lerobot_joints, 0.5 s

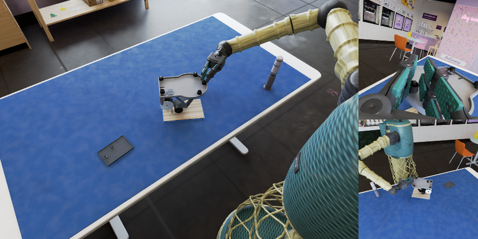R joints 76 83 75 98 4 -69 -119, 601 -421 232, 12 99 -3, 99 -12 -1, 15. Torso joints 715. Base. Camera 395 410 981, 23 -57 -79, -92 -38 0
{"j1.pos": 76.4, "j2.pos": 83.4, "j3.pos": 74.6, "j4.pos": 98.2, "j5.pos": 3.9, "j6.pos": -68.8, "j7.pos": -119.5, "grip.pos": 14, "t1.pos": 715.5, "forward.pos": 0.0, "left.pos": 0.0, "turn_left.pos": 0.0}

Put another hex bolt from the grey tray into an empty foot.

{"j1.pos": 83.2, "j2.pos": 84.9, "j3.pos": 77.1, "j4.pos": 102.6, "j5.pos": -1.1, "j6.pos": -64.4, "j7.pos": -108.5, "grip.pos": 14, "t1.pos": 715.5, "forward.pos": 0.1, "left.pos": 0.0, "turn_left.pos": 0.0}
